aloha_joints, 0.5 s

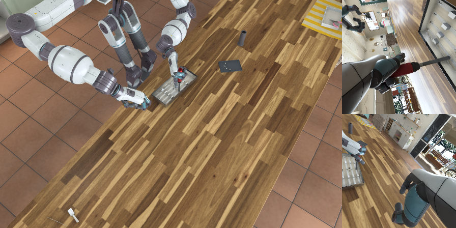R joints 70 96 -65 104 109 -44 -30, 558 -581 284, 0 0 -100, 86 51 0, 17, tips 25 32 133, 26 85 135, 9 55 93. L joints 47 12 -69 110 -29 -64 -12, 627 -186 174, 88 27 -38, -32 95 -5, 0, tips 84 -118 98, 31 -41 84, 7 -41 72. Torso joints 522. Base. Camera 1125 -1093 1469, -30 42 -86, 82 58 0
[0.814, 0.217, -1.211, 1.928, -0.500, -1.119, -0.214, 0.00, 0.084, -0.118, 0.098, 0.031, -0.041, 0.084, 0.007, -0.041, 0.072, 1.228, 1.674, -1.136, 1.821, 1.897, -0.776, -0.532, 0.15, 0.025, 0.032, 0.133, 0.026, 0.085, 0.135, 0.009, 0.055, 0.093, 0.522, 0.000, 0.000, 0.000]

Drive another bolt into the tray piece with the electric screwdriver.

[0.814, 0.219, -1.216, 1.918, -0.513, -1.112, -0.213, 0.00, 0.083, -0.117, 0.099, 0.032, -0.042, 0.079, 0.007, -0.047, 0.070, 1.229, 1.673, -1.135, 1.819, 1.898, -0.777, -0.532, 0.15, 0.025, 0.032, 0.133, 0.026, 0.085, 0.135, 0.009, 0.054, 0.093, 0.522, 0.000, 0.000, 0.000]
